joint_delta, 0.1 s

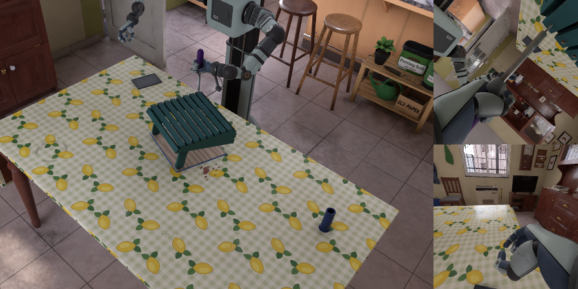R joints 140 16 -25 114 -38 17 22, 549 -284 242, 31 62 -72, 86 -51 -7, 3, tips 15 28 90, 15 51 92, 5 37 62, -8 34 55. L joints 117 49 23 85 -55 -43 -158, 572 183 321, 76 -64 -10, 65 76 7, 0, tips 30 -53 87, 17 -30 59, 4 -29 58, -8 -27 53. Torso joints 743. Base. Camera 1823 1338 1449, -58 -44 -69, -65 75 7

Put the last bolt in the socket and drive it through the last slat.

R500500500501500500499501t500500500i500499500m500499500r500500499 L506500496504502501499500t499499499i501492489m500491493r500491490 B500500500
